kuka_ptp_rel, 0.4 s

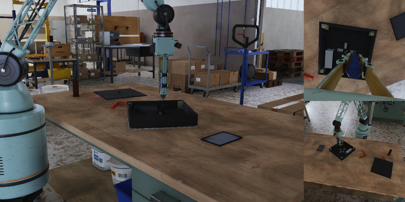R joints 71 27 113 0 40 2, 252 -638 164, 0 0 -100, -96 -28 0, 31. Torso joints 5. Base. Camera -1141 -808 419, 96 15 -22, 16 -99 0

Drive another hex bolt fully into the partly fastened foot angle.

PTP_REL {A1 -0.11, A2 -0.79, A3 -0.51, A4 0.01, A5 1.27, A6 0.11}
GRIP(21.0)
